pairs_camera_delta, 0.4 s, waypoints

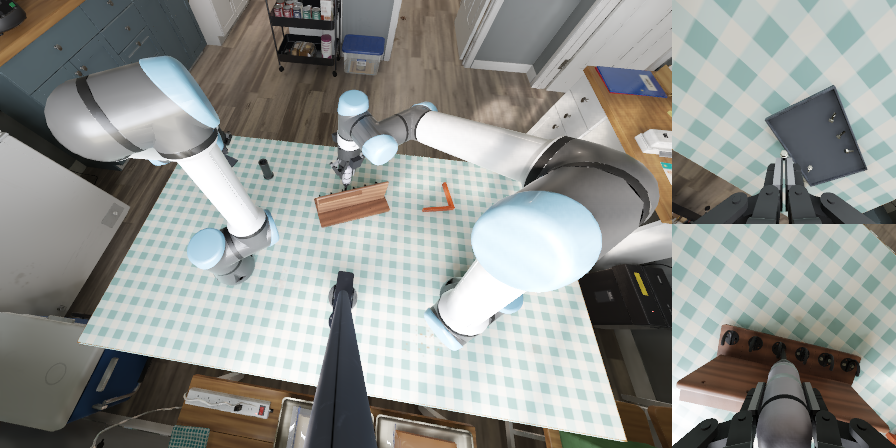R 41 -191 822, -1 41 91, 88 -44 20, 35. L -499 -334 992, -10 20 97, -82 54 -20, 2. Camera 842, 0 -42 -91

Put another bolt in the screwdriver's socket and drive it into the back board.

R: position x=+0 y=+2 z=+4 rotation rx=+0.1 ry=+0.0 rz=+0.0 grip=-9 | L: position x=+80 y=+26 z=-56 rotation rx=-10.2 ry=+10.3 rz=-7.5 grip=-2
